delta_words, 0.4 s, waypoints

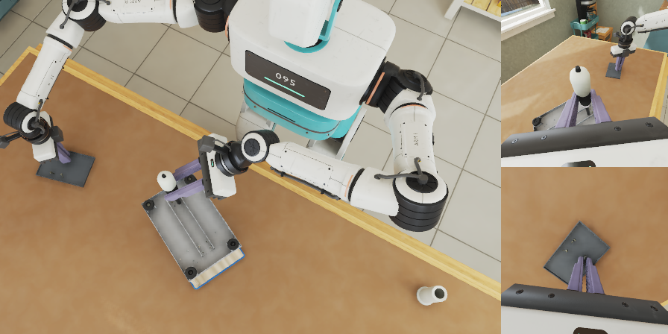R -541 1201 464, 0 100 0, -29 0 96, 8. L -177 948 290, -77 62 -15, -18 0 98, 29. Base. Camera 1220, 0 94 34, 100 0 0

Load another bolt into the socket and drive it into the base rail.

R right 1 down 3 tipaway 0 open 2 L up 1 tipaway 0 close 29
